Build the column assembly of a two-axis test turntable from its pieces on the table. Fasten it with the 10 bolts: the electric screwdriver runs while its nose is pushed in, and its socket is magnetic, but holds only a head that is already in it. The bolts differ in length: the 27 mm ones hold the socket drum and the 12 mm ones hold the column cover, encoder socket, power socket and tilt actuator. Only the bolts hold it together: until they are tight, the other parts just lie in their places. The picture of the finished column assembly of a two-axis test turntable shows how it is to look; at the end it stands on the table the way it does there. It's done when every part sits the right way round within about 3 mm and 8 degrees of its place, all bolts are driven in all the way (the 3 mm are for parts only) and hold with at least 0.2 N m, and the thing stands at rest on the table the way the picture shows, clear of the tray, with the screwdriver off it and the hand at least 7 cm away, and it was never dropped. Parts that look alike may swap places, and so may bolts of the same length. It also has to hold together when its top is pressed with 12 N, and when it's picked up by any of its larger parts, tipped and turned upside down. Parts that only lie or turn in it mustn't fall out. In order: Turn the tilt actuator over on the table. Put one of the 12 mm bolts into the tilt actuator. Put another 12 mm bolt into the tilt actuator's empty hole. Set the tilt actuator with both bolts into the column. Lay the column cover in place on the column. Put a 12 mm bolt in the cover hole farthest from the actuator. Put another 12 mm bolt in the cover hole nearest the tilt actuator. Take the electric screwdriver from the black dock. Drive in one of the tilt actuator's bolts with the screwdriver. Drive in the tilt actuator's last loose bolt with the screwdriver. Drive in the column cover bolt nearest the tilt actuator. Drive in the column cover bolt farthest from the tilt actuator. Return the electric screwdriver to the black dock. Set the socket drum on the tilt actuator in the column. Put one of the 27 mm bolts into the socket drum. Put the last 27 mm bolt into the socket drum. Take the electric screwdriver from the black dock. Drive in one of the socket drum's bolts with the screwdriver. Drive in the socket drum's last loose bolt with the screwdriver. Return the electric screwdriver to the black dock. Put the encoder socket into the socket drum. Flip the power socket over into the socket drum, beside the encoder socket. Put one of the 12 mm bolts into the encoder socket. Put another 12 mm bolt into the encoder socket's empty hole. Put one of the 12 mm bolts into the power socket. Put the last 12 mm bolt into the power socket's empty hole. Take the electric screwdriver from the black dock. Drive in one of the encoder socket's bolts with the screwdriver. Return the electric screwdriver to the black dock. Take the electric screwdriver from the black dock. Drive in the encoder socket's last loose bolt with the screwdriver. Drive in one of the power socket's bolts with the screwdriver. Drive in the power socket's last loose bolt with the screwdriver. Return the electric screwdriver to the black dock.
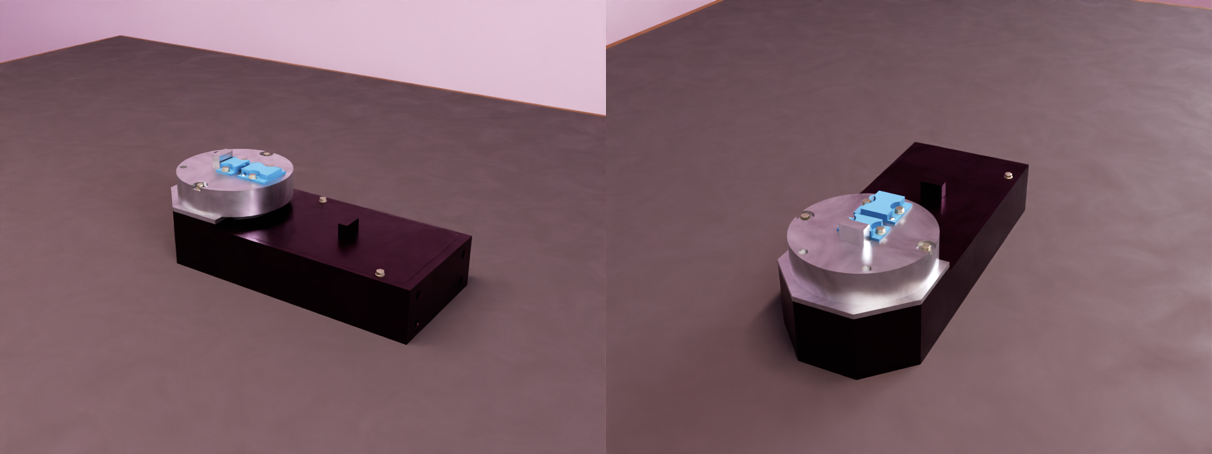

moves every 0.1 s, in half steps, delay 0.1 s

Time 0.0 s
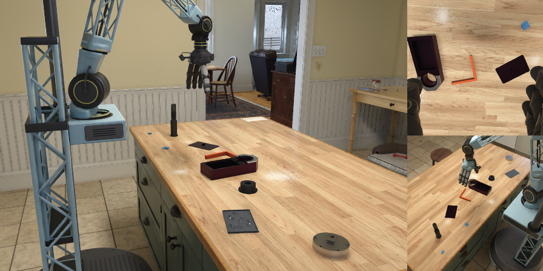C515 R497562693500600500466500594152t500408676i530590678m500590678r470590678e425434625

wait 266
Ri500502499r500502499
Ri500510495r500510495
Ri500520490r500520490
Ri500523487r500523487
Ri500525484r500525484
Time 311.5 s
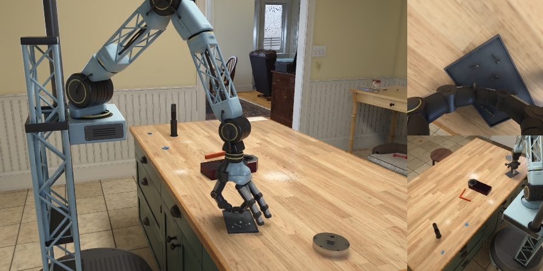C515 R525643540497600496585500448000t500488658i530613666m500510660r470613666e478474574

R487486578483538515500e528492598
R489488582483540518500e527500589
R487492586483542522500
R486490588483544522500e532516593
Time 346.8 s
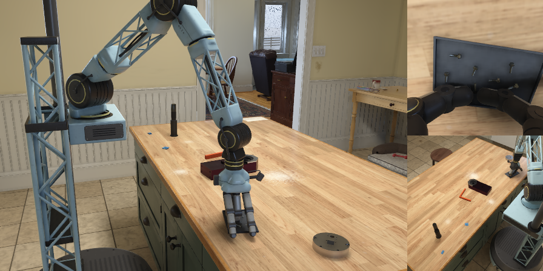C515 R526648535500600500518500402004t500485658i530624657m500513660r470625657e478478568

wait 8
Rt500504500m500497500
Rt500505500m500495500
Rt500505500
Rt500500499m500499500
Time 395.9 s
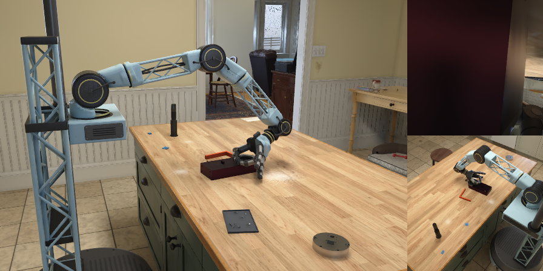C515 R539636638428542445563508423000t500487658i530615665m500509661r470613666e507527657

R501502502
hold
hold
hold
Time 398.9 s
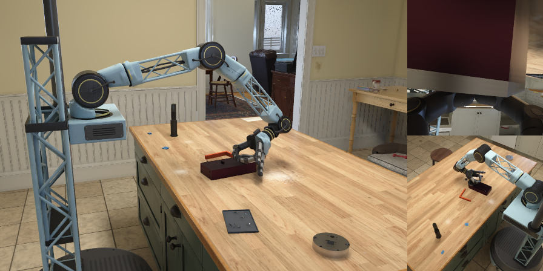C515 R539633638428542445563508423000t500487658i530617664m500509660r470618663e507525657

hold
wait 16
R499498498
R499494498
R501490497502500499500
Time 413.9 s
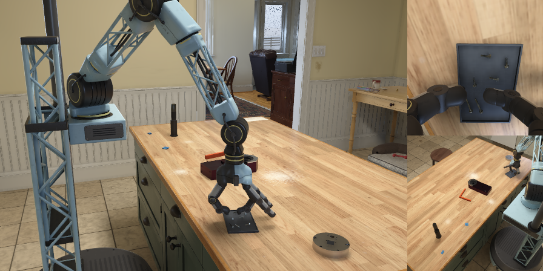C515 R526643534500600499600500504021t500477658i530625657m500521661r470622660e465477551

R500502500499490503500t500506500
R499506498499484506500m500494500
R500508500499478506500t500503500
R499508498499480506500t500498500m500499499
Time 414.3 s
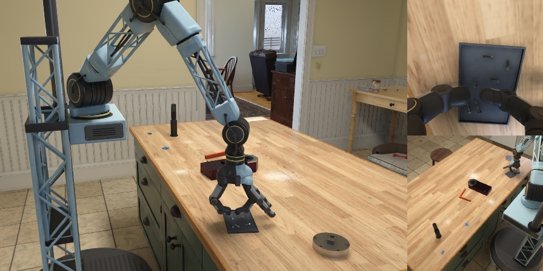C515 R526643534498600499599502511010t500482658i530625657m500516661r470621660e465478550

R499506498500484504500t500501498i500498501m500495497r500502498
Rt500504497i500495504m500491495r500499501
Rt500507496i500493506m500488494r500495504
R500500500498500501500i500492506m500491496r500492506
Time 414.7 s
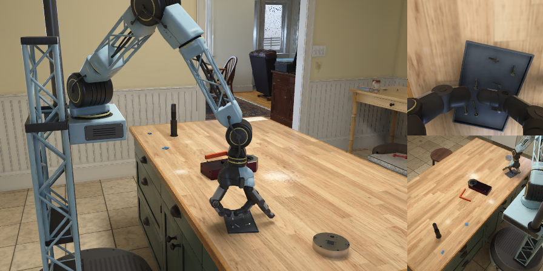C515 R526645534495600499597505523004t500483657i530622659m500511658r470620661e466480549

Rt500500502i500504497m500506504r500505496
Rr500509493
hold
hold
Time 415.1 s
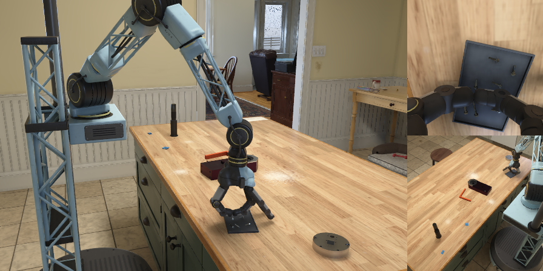C515 R526645533494600498597506523001t500485657i530622659m500510659r470621661e467480550

hold
hold
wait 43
R500504500
R501508502
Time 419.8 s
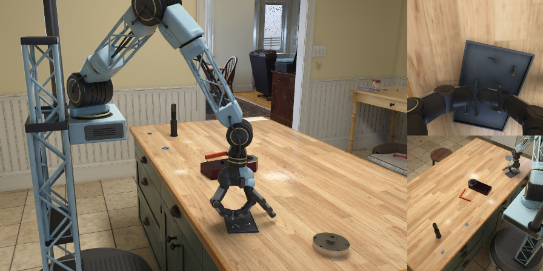C515 R526645533495600498597506523004t500485658i530625657m500512660r470625657e467480550

R501512502
R501512502
R500512500
R500508500
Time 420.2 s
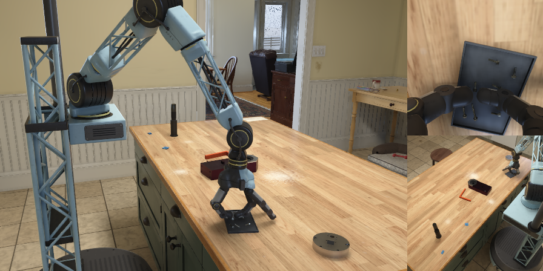C515 R526647534494600498597506523004t500485658i530625657m500512660r470625657e468481550

R500504500
hold
hold
hold
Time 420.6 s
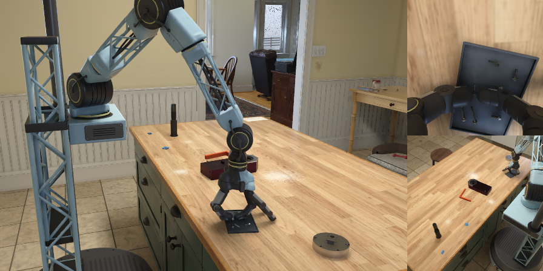C515 R526648534494600498597506523004t500485658i530625657m500512660r470625657e469482549

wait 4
Rt500501500m500499500
Rt500505500m500496500
Rm500495500
Rt500505500m500495500
Rt500500499m500499499
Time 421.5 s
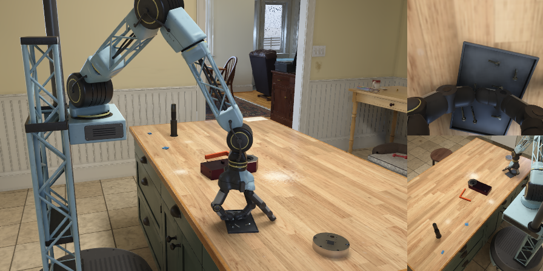C515 R526648534495600498597506523000t500488658i530625657m500510661r470625657e469482549

Ri500497502m500498498r500496504
Rt500500498i500496504r500493506
R500498500t500502499i500496504m500497499r500493506
R498494501i500493506r500495504
R498494501i500496504r500495504
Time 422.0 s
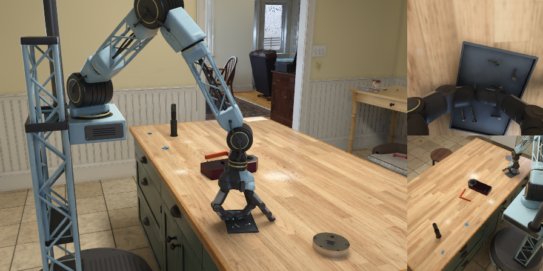C515 R526648534495600498597505523000t500487658i530622659m500510660r470621660e468482549

R500492500r500495504
R500492500r500496503
R500492500
R500494500i500499501r500498501
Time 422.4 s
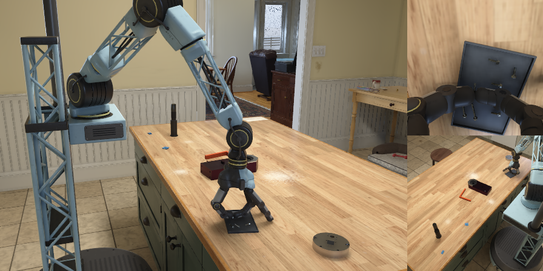C515 R526646534495600498597506523000t500487658i530618663m500510660r470616665e468481550

Rr500498501
hold
Ri500500499
hold
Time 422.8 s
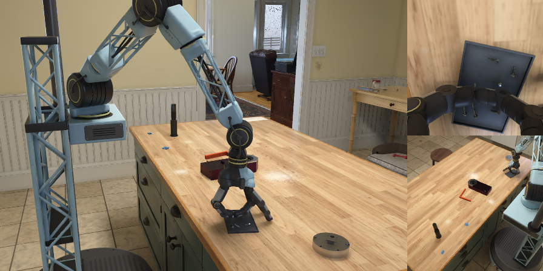C515 R526646534495600498597506523000t500487658i530617664m500510660r470613666e467480550

hold
hold
hold
hold
hold
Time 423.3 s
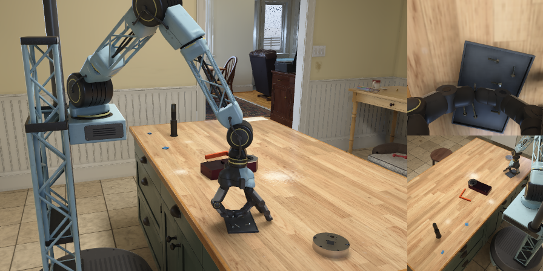C515 R526646534494600498597506523000t500487658i530612667m500510660r470613666e468480550

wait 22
Rm500498499
hold
hold
hold
hold
hold
hold
hold
hold
hold
hold
hold
hold
hold
hold
hold
Rt500502498
hold
R499496503
R501490506
R503486520499504498500
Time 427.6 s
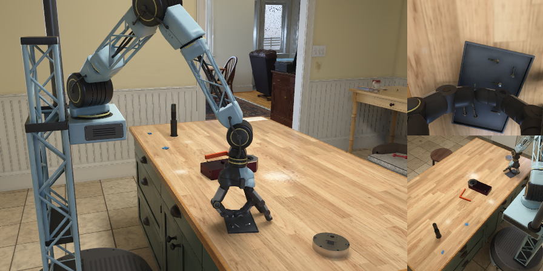C515 R526645534494600498597506523000t500487658i530612667m500510660r470613666e467480550

R506482536499508498500
R507480557497512499500
R509480572496516500500e517472558
R511480587493520500500
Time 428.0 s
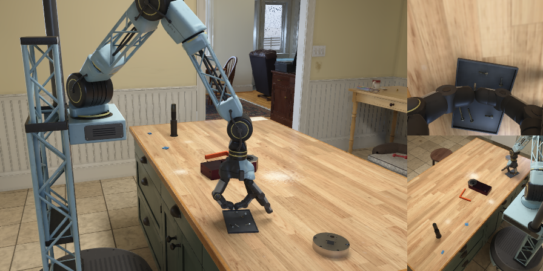C515 R527642543495600497599505516000t500487658i530612667m500510660r470613666e468476556

R509480595493526500500
R509482598492530498500e526474587
R511486594490532499500
R512486591491534501500
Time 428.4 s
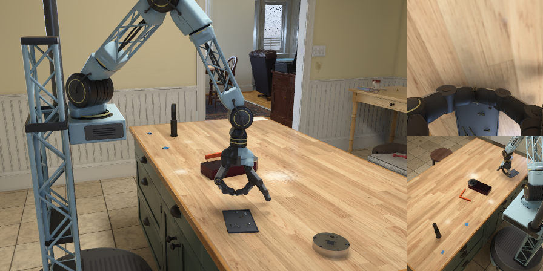C515 R529638562495600492600504496000t500487658i530612667m500510660r470613666e473470573

R515484592489536502500
R512482591489538502500
R511482594489538502500
R510484597488538503500e513496593
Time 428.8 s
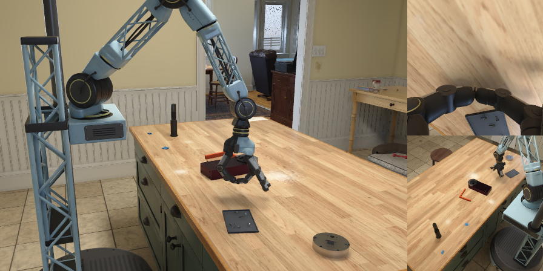C515 R532634582492599487595503469000t500487658i530612667m500510660r470613666e479467594

R512484596489540505500
R512484596489540505500
R512486596490538506500
R510488592486536508500
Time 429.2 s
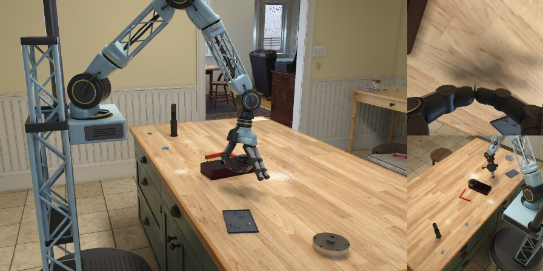C515 R534631602485597482582502442000t500487658i530612667m500510660r470613666e481467613

R513488581484530512500
R511490571482524516500t500502499
R509494556480518522500
R509496546478512525500
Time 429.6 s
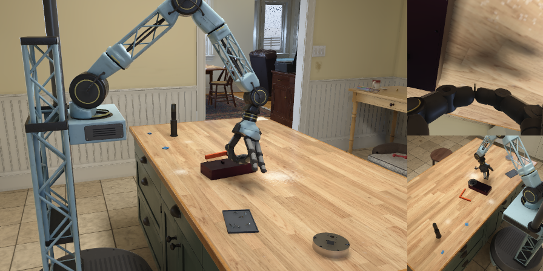C515 R536628618472593475567501426000t500487658i530612667m500510660r470613666e485471630

R508498540477506528500
R507500538476504529500
R508500535477506531500
R508500532475506532500
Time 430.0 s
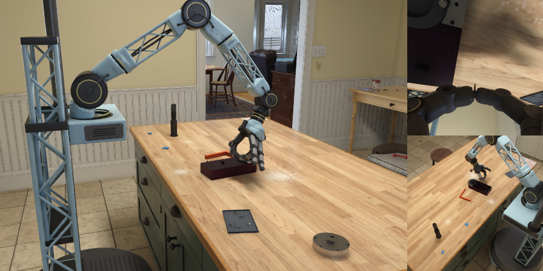C515 R537627627453580463563500422000t500487658i530612667m500510660r470613666e492484642

R507500531475506532500
R507500534478504533500e540592534
R507502534479504531500
R506506529480504529500
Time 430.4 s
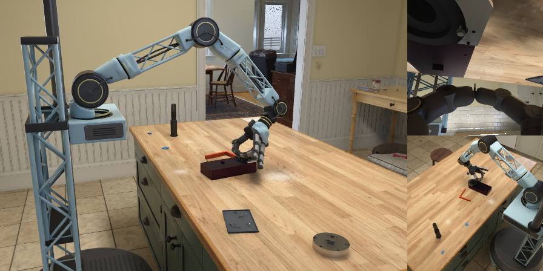C515 R539626634436561453559500419000t500487658i530612667m500510660r470613666e500502651

R503508524482504525500
R502508515488504519500
R501510506493502511500
R501508502497502507500
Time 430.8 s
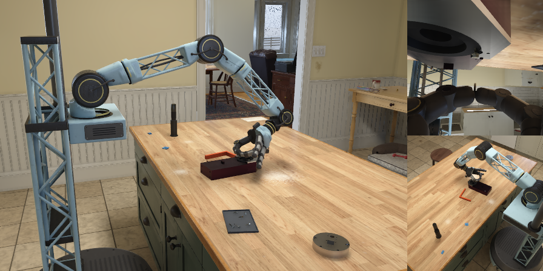C515 R539627639426545449556500417000t500487658i530612667m500510660r470613666e505518656

hold
hold
hold
hold
hold
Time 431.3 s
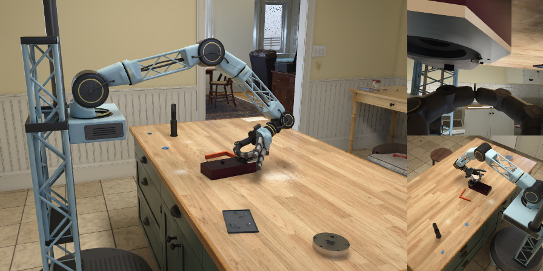C515 R539628639425543450556500417000t500487658i530612667m500510660r470613666e506521656

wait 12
R500502500
R500504500
R500508500
R500510500
R500514500
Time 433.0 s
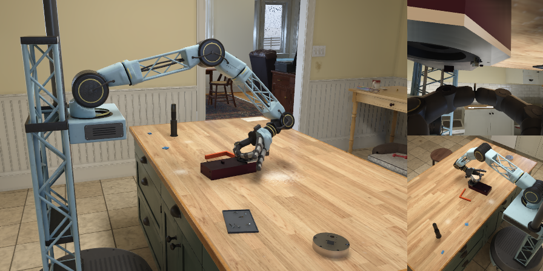C515 R539629639425543450556500417000t500487658i530612667m500510660r470613666e506522656

R501518497
R501520497
R499518498
R498514501
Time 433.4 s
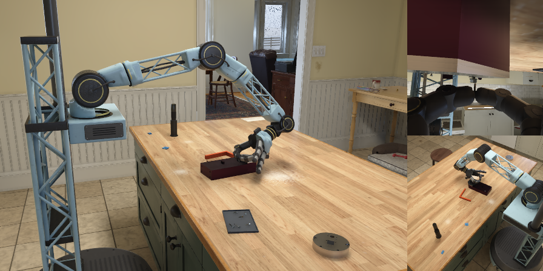C515 R540632638425543450556500417000t500487658i530612667m500510660r470613666e507525656

R497510499
R499508498
hold
R500504500
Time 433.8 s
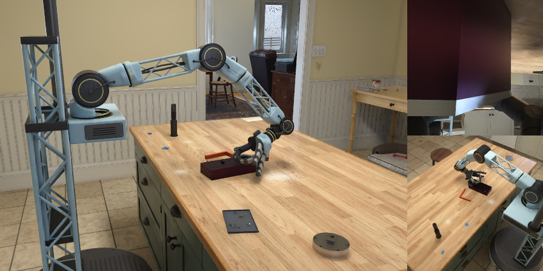C515 R539635638425543450556500417000t500487658i530612667m500510660r470613666e507527657

R500504500
hold
R500502500
hold
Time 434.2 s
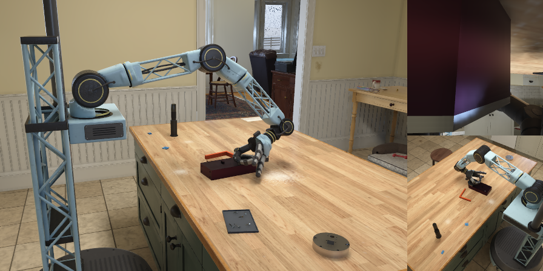C515 R539636638425543450556500417000t500487658i530612667m500510660r470613666e508527657

R500502500
hold
R497500499
R497500499
R497502499
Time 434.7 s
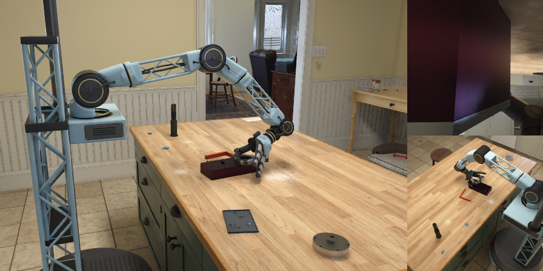C515 R539636638425543450556500417000t500487658i530612667m500510660r470613666e508527657

hold
R500502500
R501500502
hold
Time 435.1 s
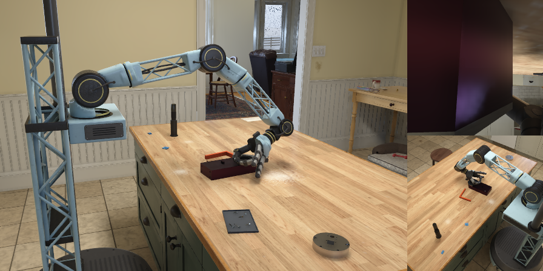C515 R539636638425543450556500417000t500487658i530612667m500510660r470613666e508528657

hold
hold
hold
hold
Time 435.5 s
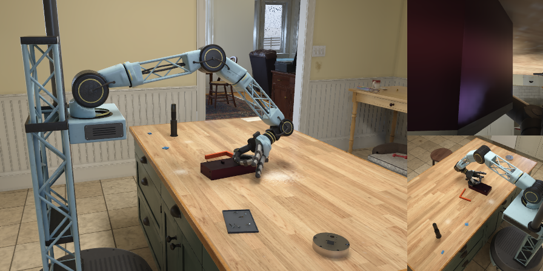C515 R539636639425543450556500417000t500487658i530612667m500510660r470613666e508528657

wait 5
R502500499
hold
R503500501
R501500502
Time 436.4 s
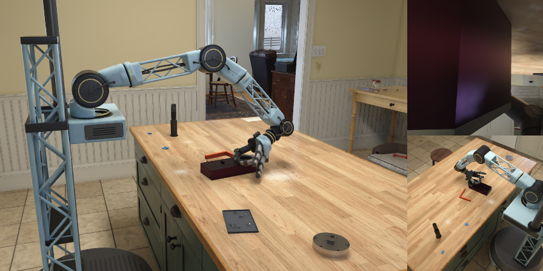C515 R539636638425543450556500417000t500487658i530612667m500510660r470613666e508528657

R501502502
hold
hold
hold
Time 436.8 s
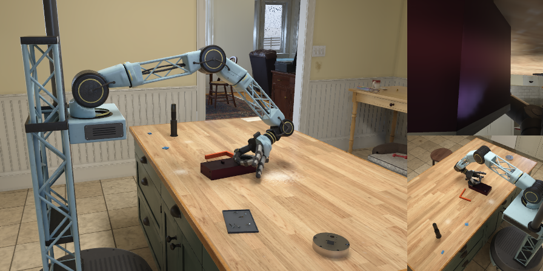C515 R539637639425543450556500417000t500487658i530612667m500510660r470613666e508529657

R502500499
hold
hold
hold
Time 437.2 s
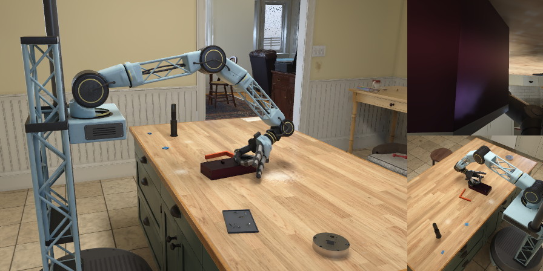C515 R540637639425543450556500417000t500487658i530612667m500510660r470613666e508529657

hold
hold
hold
hold
hold
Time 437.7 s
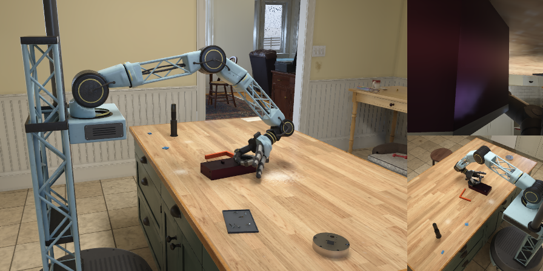C515 R540637639425543450556500417000t500487658i530612667m500510660r470613666e508529657

hold
Ri500505496
Rt500501500i500503498m500499500
Rt500499500i500501500m500501500
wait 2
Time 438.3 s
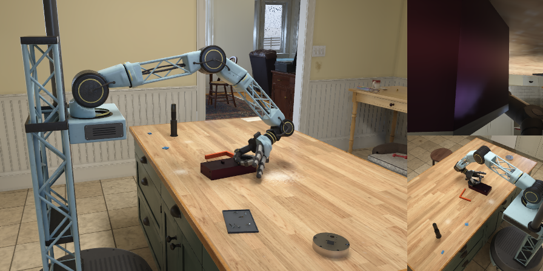C515 R540637639425543450556500417000t500487658i530613667m500510660r470613666e508529657

Rt500497500i500503498m500503500r500503498
Rt500498500i500507495m500503500r500507495
Ri500509493r500509493
Ri500507494r500508494
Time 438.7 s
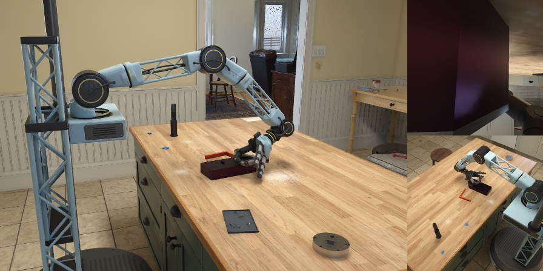C515 R540637639425543450556500417004t500485658i530617664m500513660r470617663e508529657

R500494500i500505495r500506495
R498490501i500504496
R499482503i500505496r500501499
R501478502i500505496r500503497
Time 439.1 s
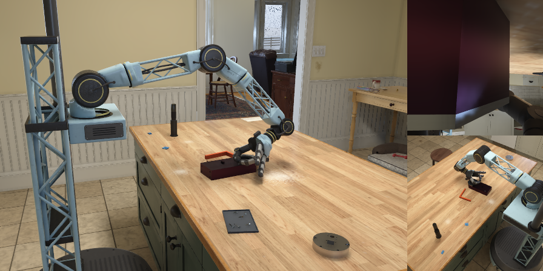C515 R540635639425543450556500417005t500485658i530619662m500513660r470622660e508528657

R500478500i500505496
R499482498
hold
R500496500
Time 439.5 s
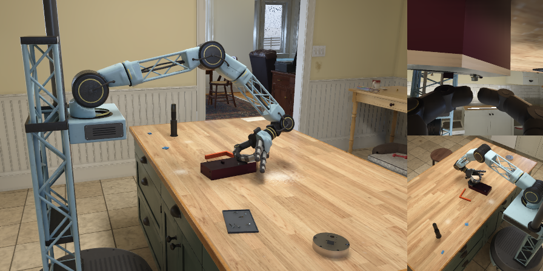C515 R540631639425543450556500417005t500485658i530624657m500513660r470622659e507524657

hold
R500498500
hold
hold
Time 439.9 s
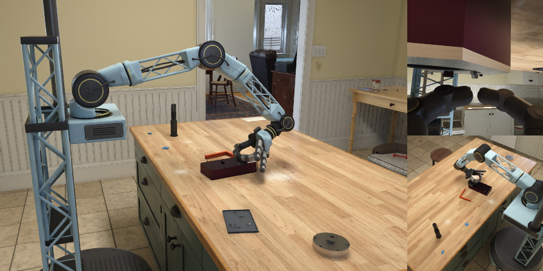C515 R540631639425543450556500417005t500485658i530625657m500513660r470622659e507524657

hold
hold
hold
hold
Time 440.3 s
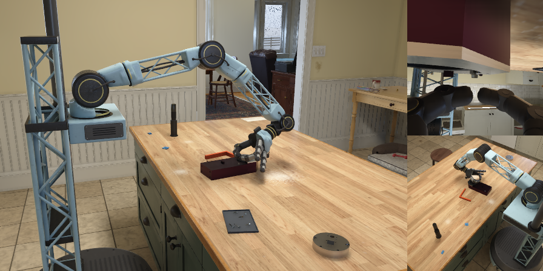C515 R540631639425543450556500417005t500485658i530625657m500513660r470622659e507524657

hold
hold
hold
hold
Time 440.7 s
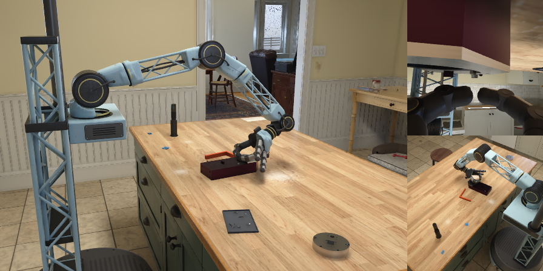C515 R540631639425543450556500417005t500485658i530625657m500513660r470622659e507524657

hold
hold
hold
hold
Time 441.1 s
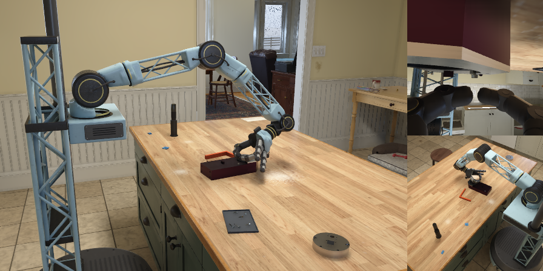C515 R540631639425543450556500417005t500485658i530625657m500513660r470622659e507524657

hold
hold
hold
hold
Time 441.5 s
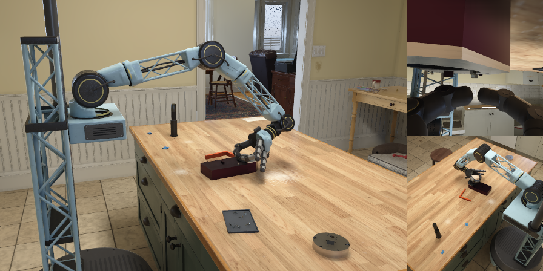C515 R540631639425543450556500417005t500485658i530625657m500513660r470622659e507524657

hold
hold
hold
hold
